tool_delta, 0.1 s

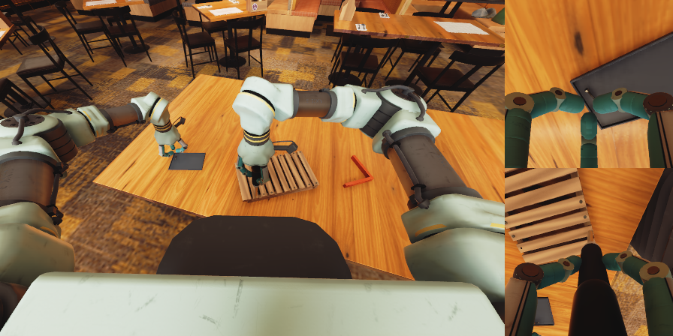R 10 425 285, 0 100 -1, -52 -1 -86, 22, tips 0 -17 146, 20 13 146, -14 8 147. L -345 566 497, -12 99 6, 99 12 2, 12, tips 0 14 132, 12 -7 132, -12 -7 132. Base. Camera 607, 0 81 58, 100 0 0

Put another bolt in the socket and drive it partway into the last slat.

R499499500500500500485t502518490i473484482m525490485 L500500500500500500501t500500500i500500500m500500500 B500500500
